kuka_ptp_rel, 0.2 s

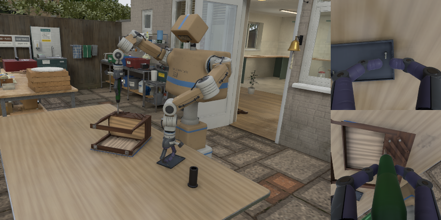R joints 121 7 -124 74 -72 35 -72, 465 -178 311, 1 -3 -100, -70 -71 1, 23, tips 0 -19 145, 0 20 146. L joints 76 33 -111 77 -59 -5 -27, 406 302 24, 0 -1 -100, 95 31 0, 10, tips 0 14 130, 0 -13 130. Torso joints 556. Base. Camera 1124 1257 654, -56 -78 -28, -82 57 4

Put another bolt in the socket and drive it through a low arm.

R: GRIP(7.9)
L: GRIP(10.2)
